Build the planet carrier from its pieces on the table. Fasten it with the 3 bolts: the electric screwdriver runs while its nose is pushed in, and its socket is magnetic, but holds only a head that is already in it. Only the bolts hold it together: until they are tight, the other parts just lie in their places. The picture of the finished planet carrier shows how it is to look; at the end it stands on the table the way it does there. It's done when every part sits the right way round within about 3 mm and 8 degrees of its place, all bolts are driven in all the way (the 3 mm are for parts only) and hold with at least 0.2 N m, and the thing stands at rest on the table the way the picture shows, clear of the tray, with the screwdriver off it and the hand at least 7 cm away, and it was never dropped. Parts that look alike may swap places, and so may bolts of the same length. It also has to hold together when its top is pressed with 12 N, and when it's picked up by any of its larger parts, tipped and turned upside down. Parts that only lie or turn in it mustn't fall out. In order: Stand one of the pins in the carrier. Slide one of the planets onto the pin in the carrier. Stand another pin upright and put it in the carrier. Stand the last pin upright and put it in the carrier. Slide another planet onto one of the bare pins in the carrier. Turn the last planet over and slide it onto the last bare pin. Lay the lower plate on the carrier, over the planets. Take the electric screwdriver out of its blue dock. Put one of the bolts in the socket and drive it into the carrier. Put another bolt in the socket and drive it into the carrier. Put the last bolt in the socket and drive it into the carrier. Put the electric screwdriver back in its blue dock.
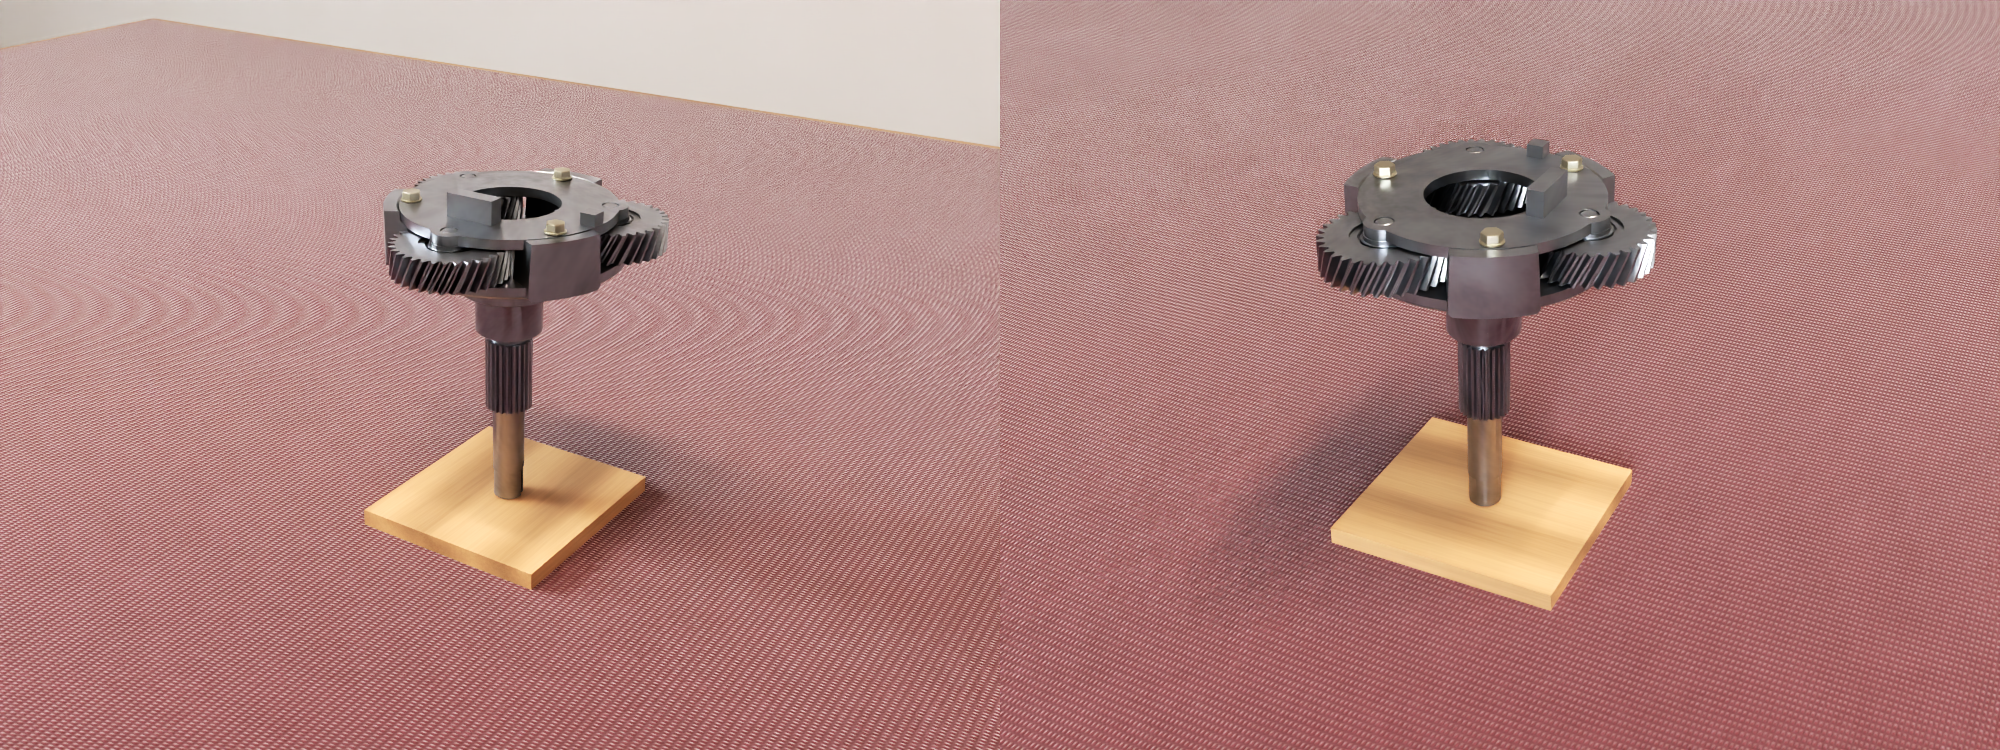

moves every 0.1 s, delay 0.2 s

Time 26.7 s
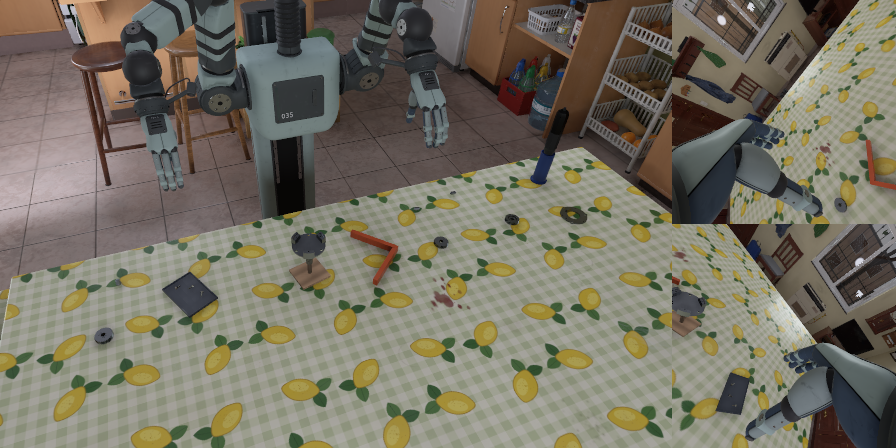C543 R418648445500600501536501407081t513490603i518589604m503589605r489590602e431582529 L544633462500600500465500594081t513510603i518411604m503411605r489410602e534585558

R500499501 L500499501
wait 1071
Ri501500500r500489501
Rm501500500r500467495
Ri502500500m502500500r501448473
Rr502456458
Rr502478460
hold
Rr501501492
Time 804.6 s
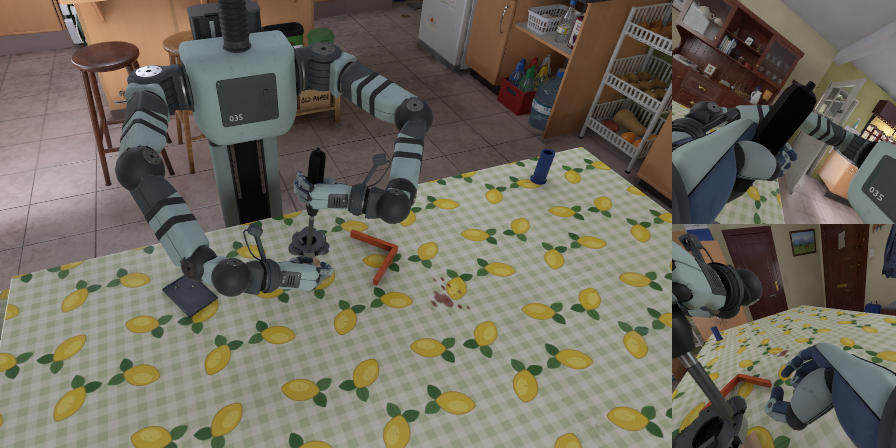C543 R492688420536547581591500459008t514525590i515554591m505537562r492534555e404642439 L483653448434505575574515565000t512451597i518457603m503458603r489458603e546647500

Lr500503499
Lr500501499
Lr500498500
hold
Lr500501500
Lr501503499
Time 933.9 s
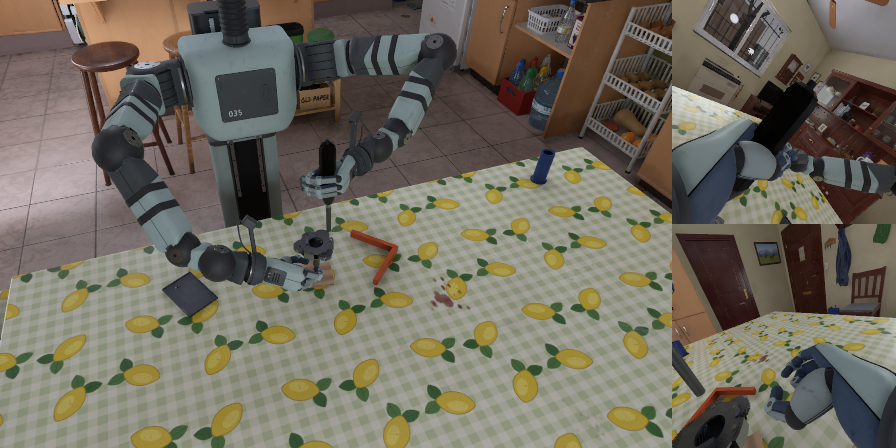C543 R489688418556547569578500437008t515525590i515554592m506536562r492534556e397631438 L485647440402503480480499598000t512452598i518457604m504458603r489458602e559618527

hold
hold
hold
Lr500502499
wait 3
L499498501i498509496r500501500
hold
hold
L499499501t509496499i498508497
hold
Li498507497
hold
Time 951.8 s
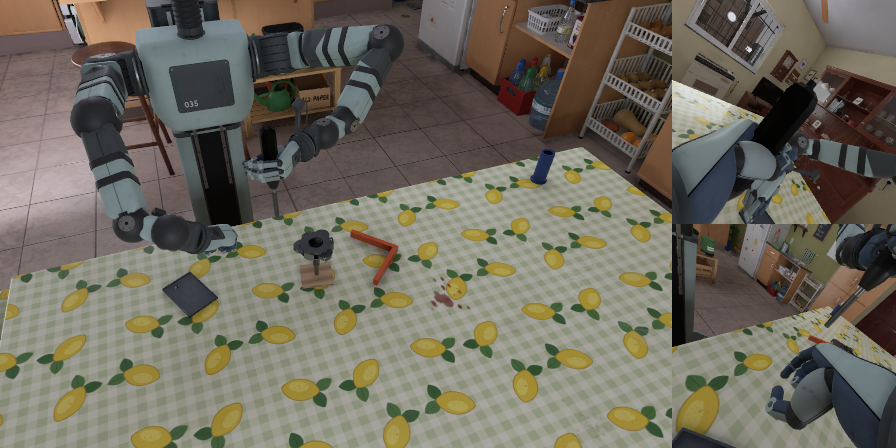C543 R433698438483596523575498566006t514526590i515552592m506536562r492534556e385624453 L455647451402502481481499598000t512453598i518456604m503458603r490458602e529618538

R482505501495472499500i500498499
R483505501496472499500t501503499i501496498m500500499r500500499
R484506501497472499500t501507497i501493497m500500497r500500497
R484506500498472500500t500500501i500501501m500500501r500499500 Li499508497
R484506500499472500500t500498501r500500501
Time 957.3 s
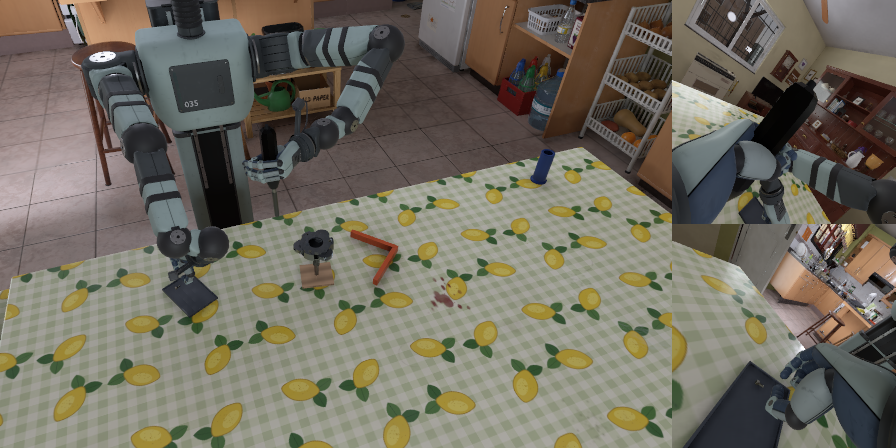C543 R410716432480598491433493574005t515527590i515552592m506536563r492534555e399642460 L455647451402503481481499598000t512453598i518456604m503458603r489458602e529618538

R496503499499494500500
R495503500499494500500
R495503500500494500500
R496503499500494500500
R496503499500494500500
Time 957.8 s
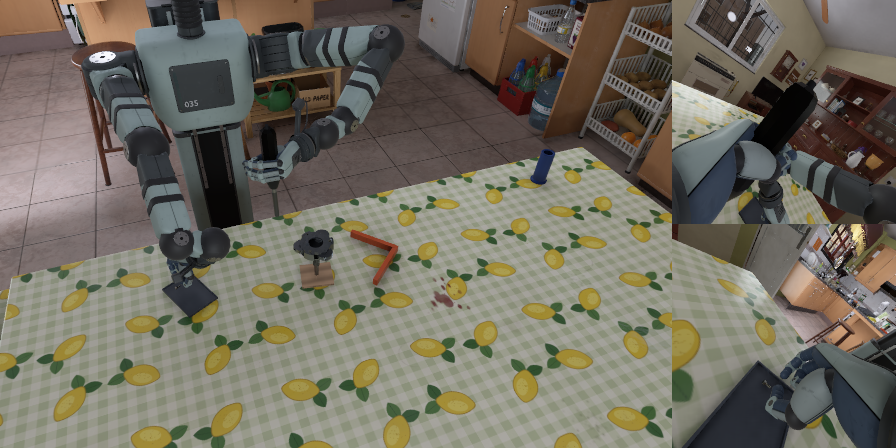C543 R409718431481598489425493566005t515527590i515552592m506536563r492534555e400645461 L455647451402502481481499598000t512453598i518456604m503458603r489458602e529618538

R496503499500494499500
R496503500500496499500
R497504501
R498504501
R499504501
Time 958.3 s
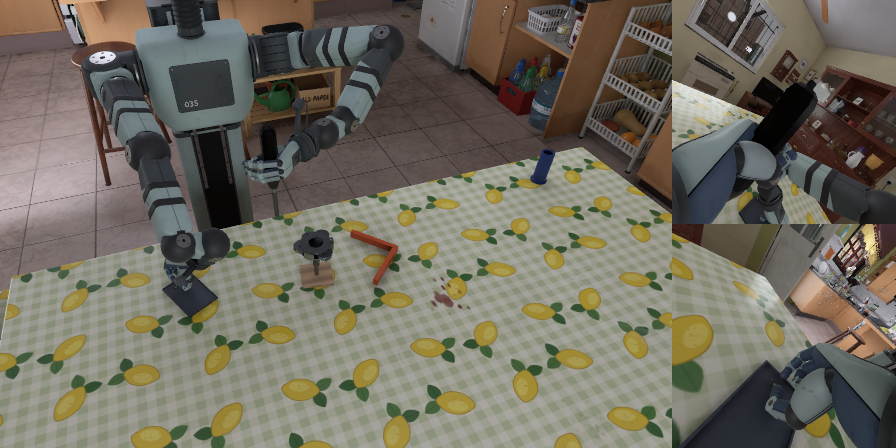C543 R408721430483598488420493560005t515527590i515552592m506536563r492534555e399648461 L455647451402503481481499598000t512453598i518456604m503458603r489458602e529618538

R499503501
hold
R498501502
R498501502
R498501502
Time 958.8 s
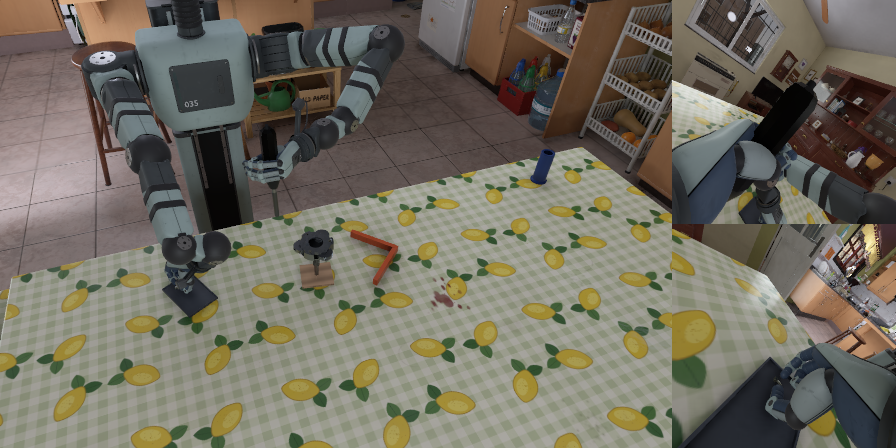C543 R408723430482598488420493560005t515527590i515552592m506536563r492534555e399650461 L455647451402503481481499598000t512453598i518456604m503458603r489458602e529618538

hold
R498500501
hold
hold
R498499502
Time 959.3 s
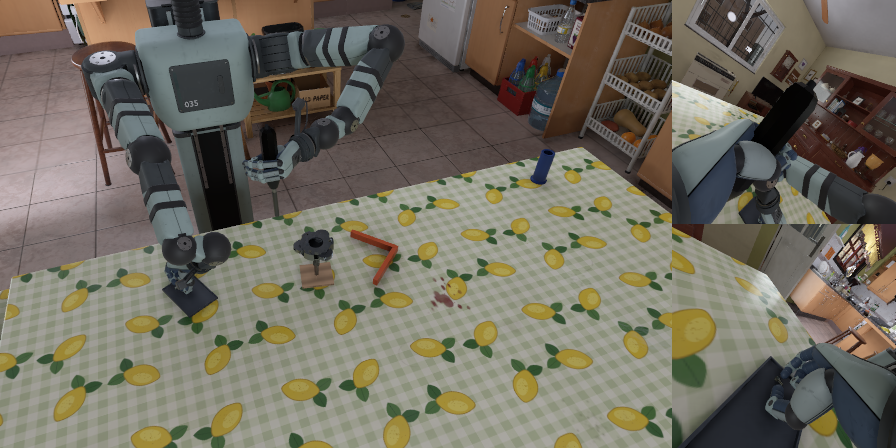C543 R408723430482598488420493560005t515527590i515552592m506536563r492534555e399650461 L455647451402502481481499598000t512453598i518456604m503458603r489458602e529618538

hold
Ri499501500
hold
Lr500500501
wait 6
R498500501
R499500500
R500500500
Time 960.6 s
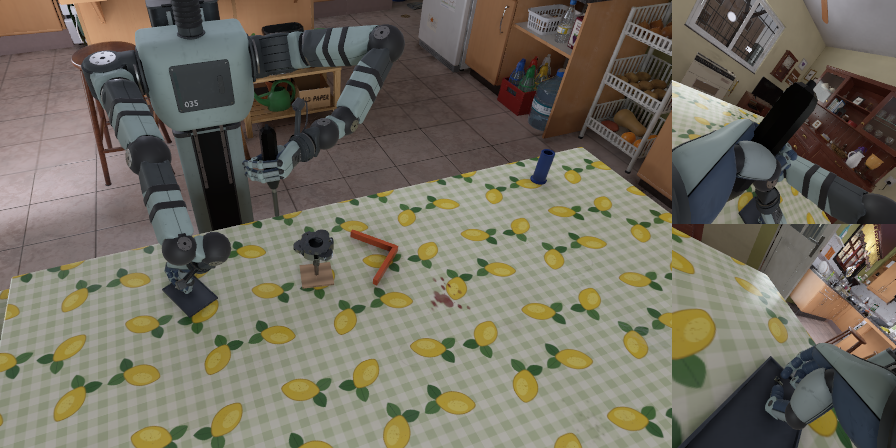C543 R408723430482598488420493560005t515527590i515552592m506536563r492534555e399650461 L455647451402502481481499598000t512453598i518456604m503458603r489457603e529618538

R500500500
R500500500
R500500500
R500500500 Lr500501499
hold
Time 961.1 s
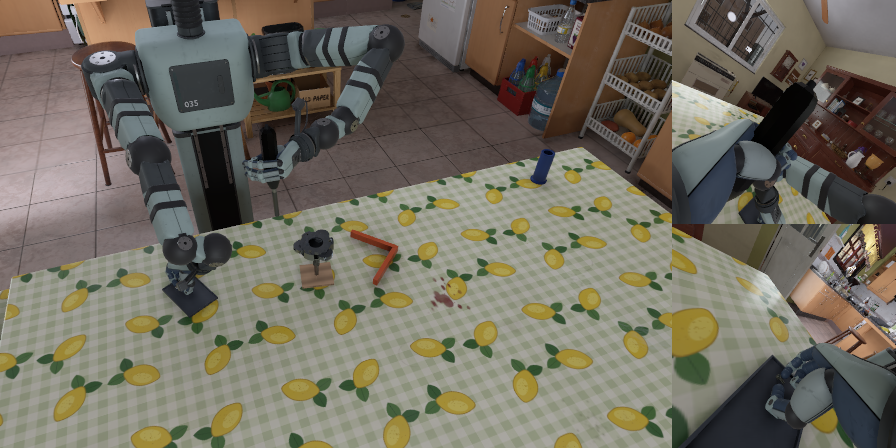C543 R409723429482598488420493560004t515528590i515552592m506536563r492534555e399651461 L455647451402502481481499598000t512453598i518456604m503458603r489457603e529618538

R499500501t499499502
Ri500499500 Lr501502499
Rt500499501
R498501501t500501499i501497498m500500498r500500499
Rt500504499i501495498m500500497r500500497
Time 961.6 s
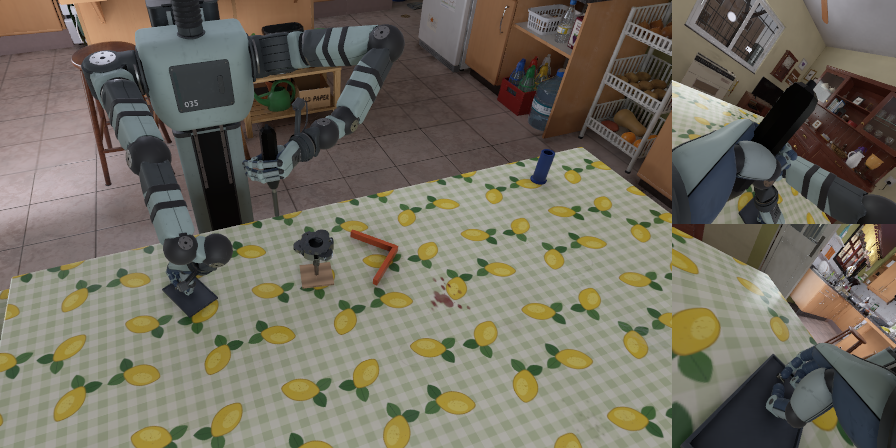C543 R409723429483598488420493560003t515529590i515552592m506536563r492534555e399651461 L455647451402502481481499598000t512453598i518456604m503458603r489458602e529618538

R498500502t500503499
R498499502m500500497
Rt500502500i500498500m500500497r500500498
Rt500502500i500498500r500500498
R498500501t500502500m500500497r500500498
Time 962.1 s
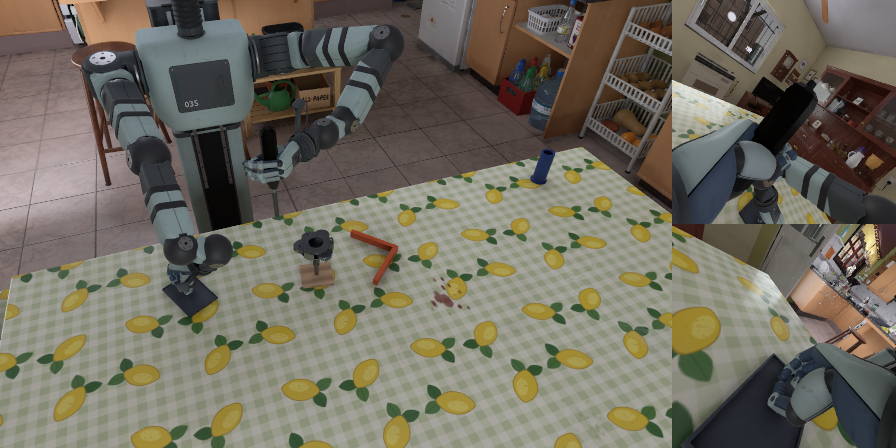C543 R409723429483598488420493560000t515532589i516547590m506536558r492534552e399651461 L455647451402503481481499598000t512453598i518456604m503458603r489458602e529618538

Rt500498502i500502502m499500500r500500499
Rm499500505r500500505
R498501502t500499501i500500501r500500505
Rt500502499i500496498m500500502r500500502
Rt500503499m501500497r500500498
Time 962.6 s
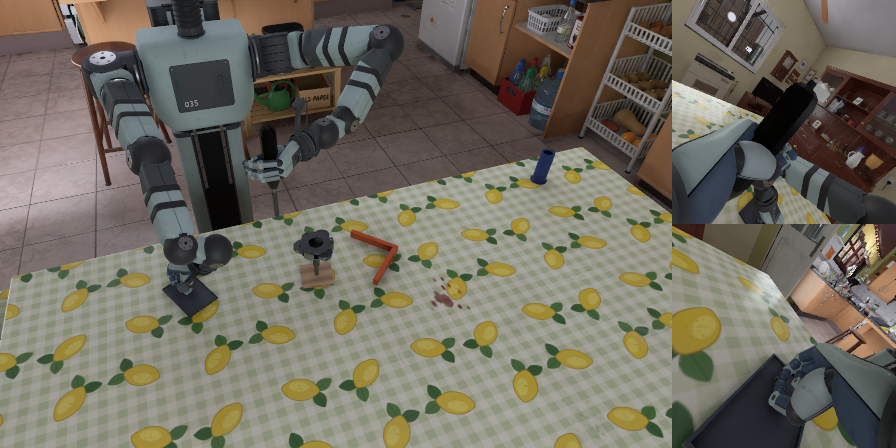C543 R409723429483598488420493560000t515533589i516547591m505536561r492534554e399651461 L455647451402502481481499598000t512453598i518456604m503458603r489458602e529618538

R498500501m501500497
Rm500500497r500500498
R498500502i500497499m500500497r500500498
Rr500500498
Rm500500497r500500498
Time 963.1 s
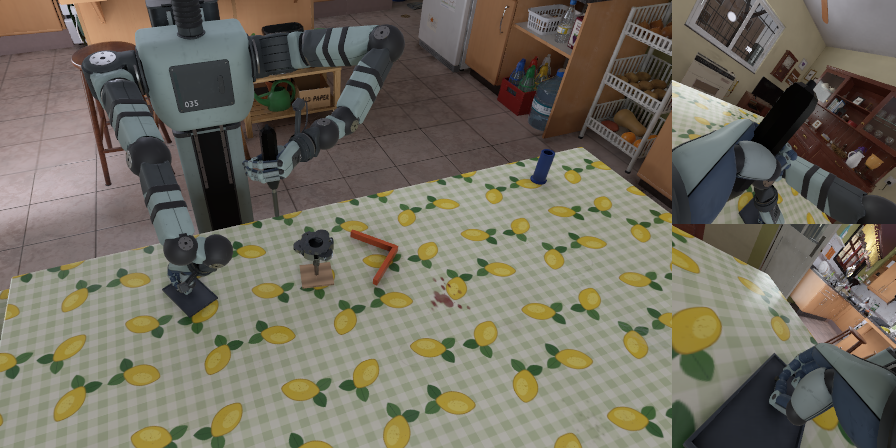C543 R409724429483598488420493560000t515534589i516545591m505536557r492534552e399651461 L455647451402503481481499598000t512453598i518456604m503458603r489458602e529618538

Rr500500498
Rr500500498
Rt501503499m500501499r500501498
Rm500501499
Rr500501499
Rm500501499r500501499
Re518479507
Rr500501499
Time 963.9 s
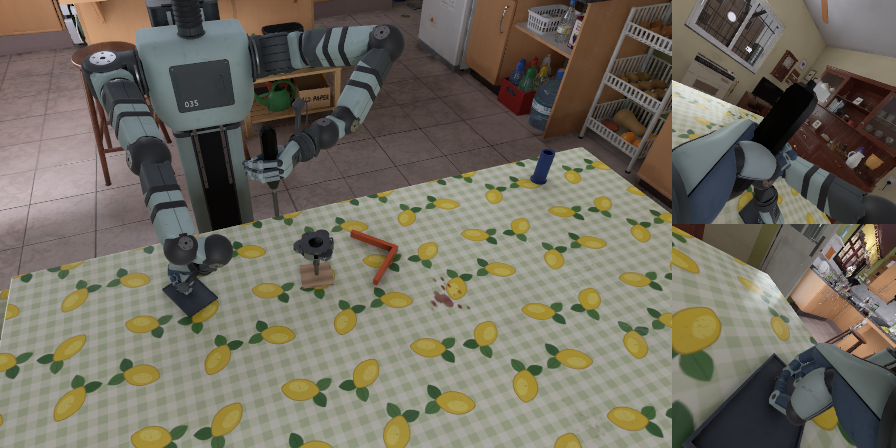C543 R410723429483598488420493560000t515534589i516545591m506537553r492535548e399651461 L455647451402502481481499598000t512453598i518456604m503458603r489458602e529618538

hold
Rt500503499
R497499501
R498498502
R499496502
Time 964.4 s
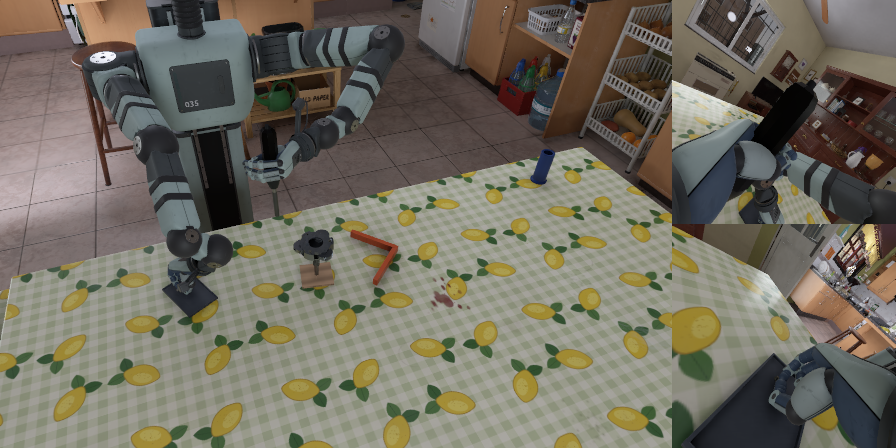C543 R409723429482598488420493560000t515534589i516545591m506538553r492536547e404645463 L455647451402503481481499598000t512453598i518456604m503458603r489458602e529618538

R499494502
R498493502i501496499
R498493501
R498494501t500504498
Lr500501500
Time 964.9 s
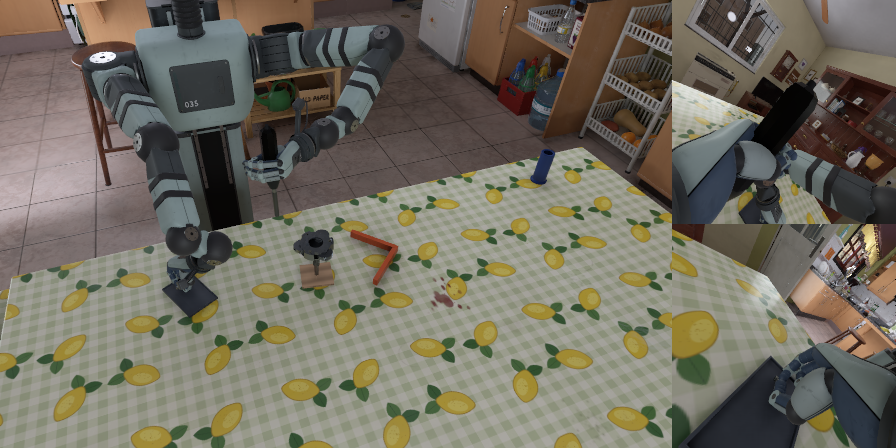C543 R409721429483598488420493560000t515534590i516545591m506538553r492536547e404643464 L455647451402502481481499598000t512453598i518456604m503458603r489458602e529618538

Ri500497498
hold
hold
hold
hold
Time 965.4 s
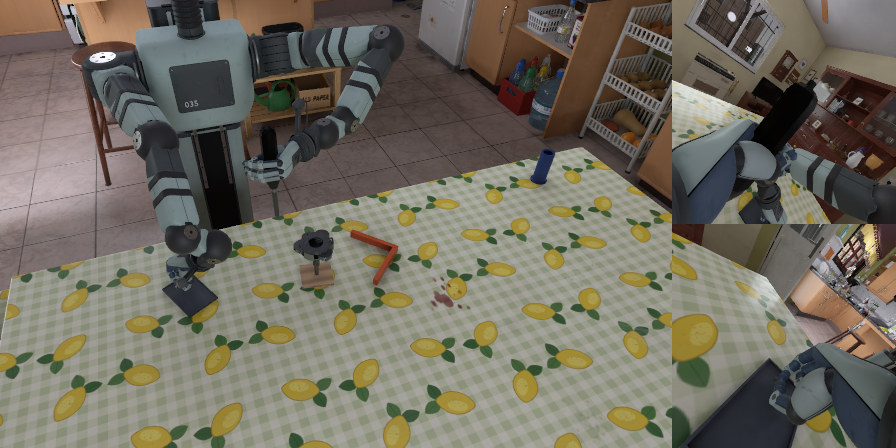C543 R409720429482598488420493560000t515534590i516545591m506538553r492536547e404642464 L455647451402502481481499598000t512453598i518456604m503458603r489458603e529618538

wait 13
Rt501505498
hold
hold
hold
hold
hold
hold
hold
hold
hold
Rt501504497
hold
hold
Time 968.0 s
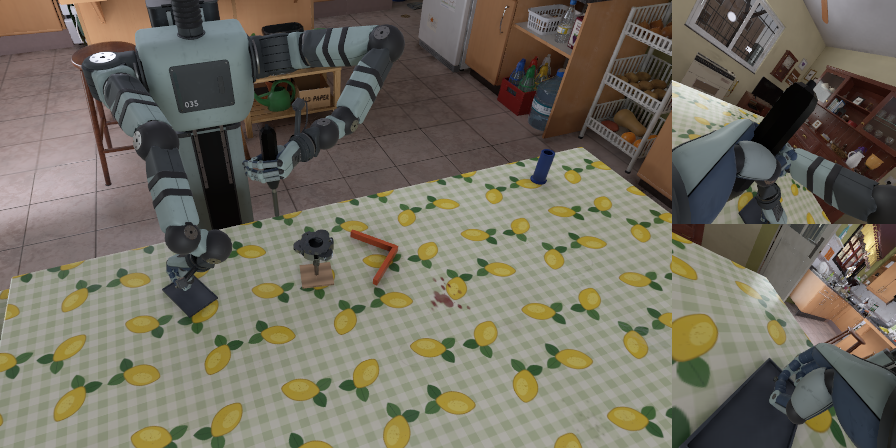C543 R409720429482598488420493560000t515534590i516545591m506538553r492536547e404642464 L455647451402502481481499598000t512453598i518456604m503458603r489458603e529618538

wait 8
Ri500497499
hold
hold
hold
L498499502
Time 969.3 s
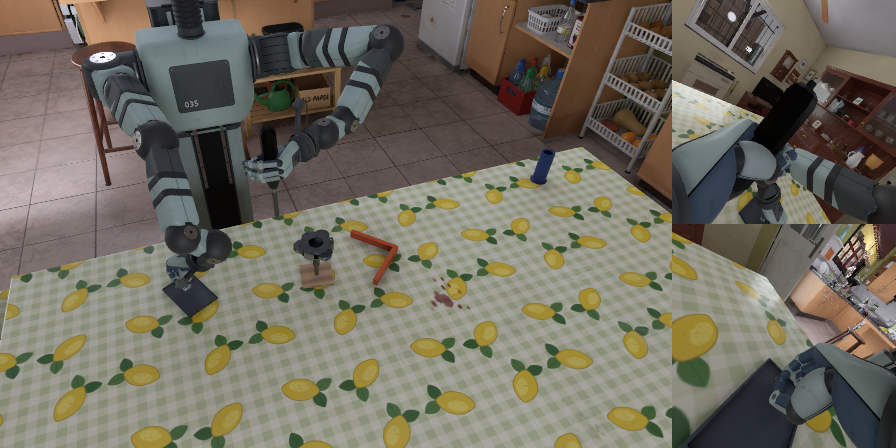C543 R409720429482598488420493560000t515534590i516545591m506538553r492536547e404642464 L455647451402502481481499598000t512453598i518456604m503458603r489458603e529618538

R498499501500502500500 L495500503498502499500
R498498501500504500500 L491501506495504500500
R498498501500508500500t501505497 L485502510492507500500
R499498501500511500500 L480504513490509500500
R499498501500513500500 L476506516488511501500
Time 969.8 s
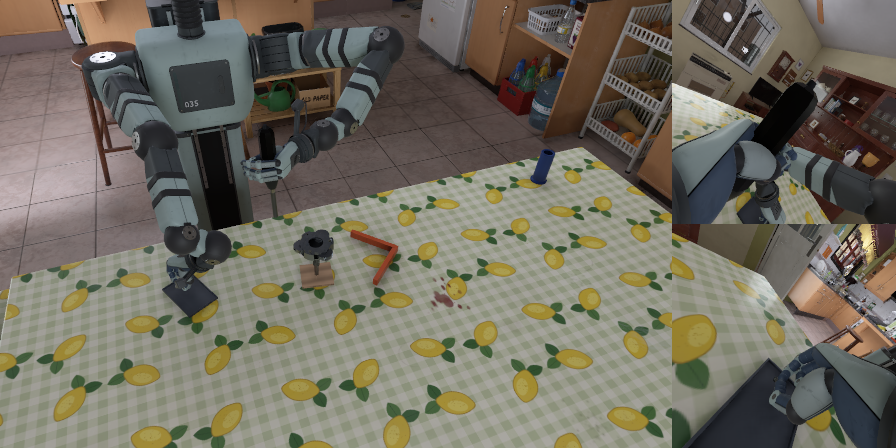C543 R409720429482598489423493563000t515534590i516545591m506538553r492536547e403642462 L453647452401501484484504599000t512453598i518456604m503458603r489458603e529620536

R498499501500515500500 L475507518487512501500
R498499501499516500500 L475507518486513501500
R499500501499515500500 L475507518486513500500
R499499501500515500500 L474507518487512500500
R498499501500515500500 L474506519487512501500
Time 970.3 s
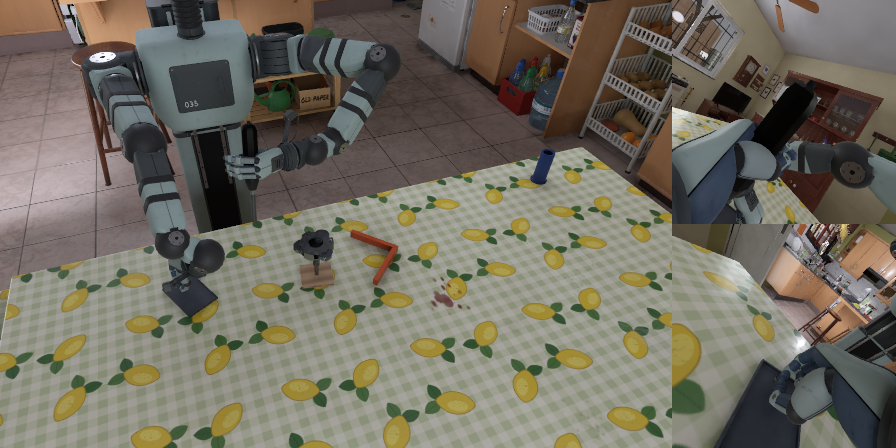C543 R409720429479598493442493581000t515534590i516545591m506538553r492536547e398642459 L440651461400498506505527596000t512453598i518456604m503458603r489458603e526628525

R498499501500515499500 L473506519486512501500
R499500502500515499500 L474506518486512501500
R498499501500515500500 L475506518486512501500
R498499501500515500500 L475506517487512500500
R499499501500515500500 L476507515488512500500
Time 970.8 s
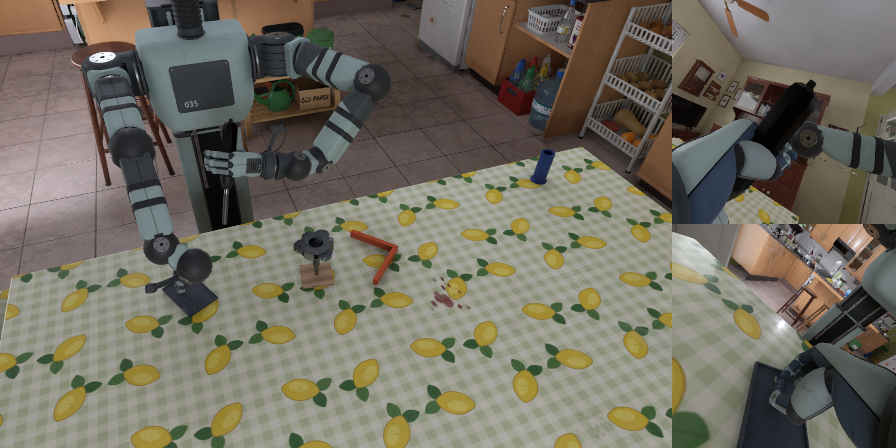C543 R410720429478598500467493594000t515534590i516545591m506538553r492536547e392643456 L427655471404501527524550583000t512453598i518456604m503458603r489458603e519636514

R499499501500516500500 L478508512489511500500
R499499502500516500500 L481511505491508500500
R499499502499515500500 L486511499494504500500
R499499501499515500500 L492509497497502500500
R499499501500515500500 L497506497
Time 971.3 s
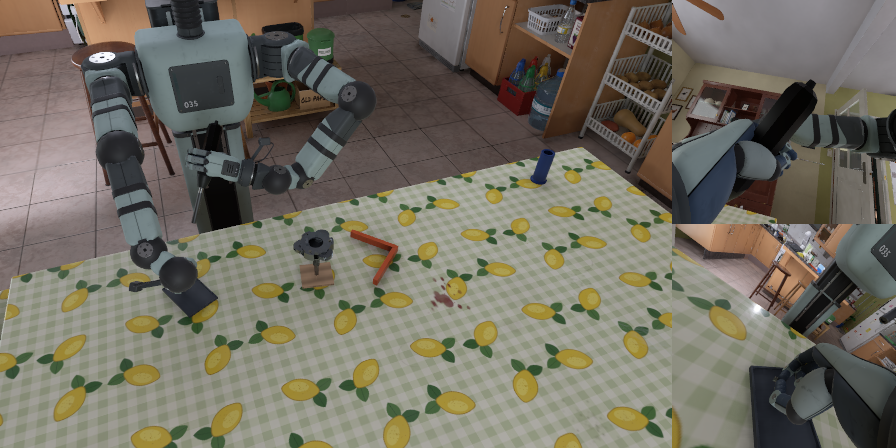C543 R409720429479598506496493600000t515534590i516545591m506538553r492536547e387642454 L416661477410507544537565566000t512453598i518456604m503458603r489458603e509642505

R499499502500515500500 L499502498
R499499502500515500500
R499499501500515499500
R499499501500515499500
R499498501500516500500
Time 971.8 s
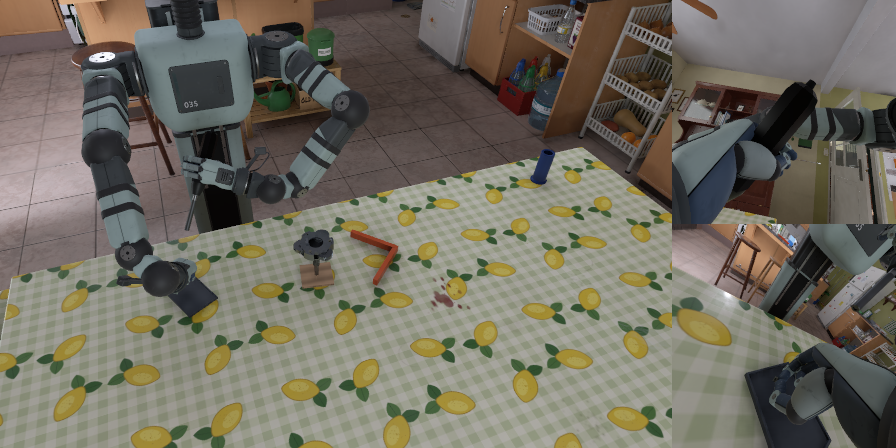C543 R409720429481597512524493597000t515534590i516545591m506538553r492536547e381640452 L415663475411507544538566565000t512453598i518456604m503458603r489458603e508644504

R499499501500516500500
R500499502500515500500
R500499502500515500500
R500498501499515500500
R499498501499515500500
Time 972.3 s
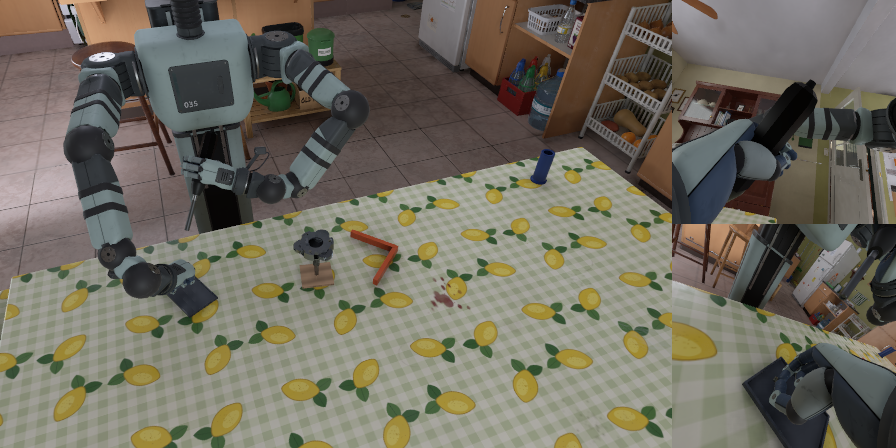C543 R409720429485597517550493586000t515534590i516545591m506538553r492536547e374636450 L415663475411507544538566565000t512453598i518456604m503458603r489458603e508644504

R499498501500515500500
R499499502500515500500
R499499501500515500500
R499499501500516499500
R500499501500516499500
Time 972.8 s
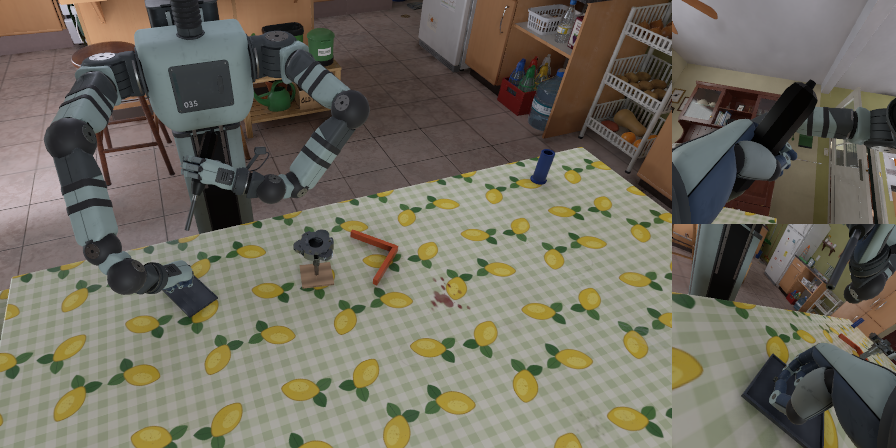C543 R409720429490598520572493569000t515534590i516545591m506538553r492536547e367631449 L415663475411507544538566565000t512453598i518456604m503458603r489458603e508644504

R500499501500515500500
R499499502500515500500
R499499501500515500500
R499500501500515500500
R500500501500515500500i500498499
